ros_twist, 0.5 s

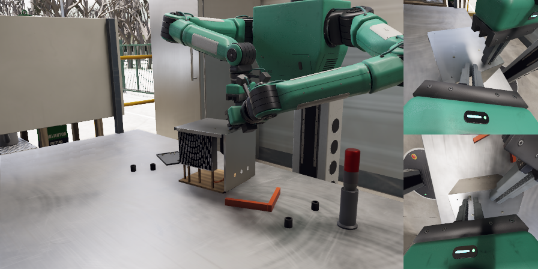R 498 97 202, 0 0 -100, 97 23 0, 13. L 556 121 200, -32 -82 -47, -93 37 -1, 7. Camera 1343 864 438, -64 -73 -24, -75 67 -3

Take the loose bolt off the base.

right_twist: {linear: {x: 0.000, y: 0.000, z: -0.008}, angular: {x: 0.00, y: -0.02, z: 0.00}}
right_gripper: {position: 0.013}
left_twist: {linear: {x: 0.000, y: 0.000, z: 0.000}, angular: {x: 0.00, y: 0.00, z: 0.00}}
left_gripper: {position: 0.009}
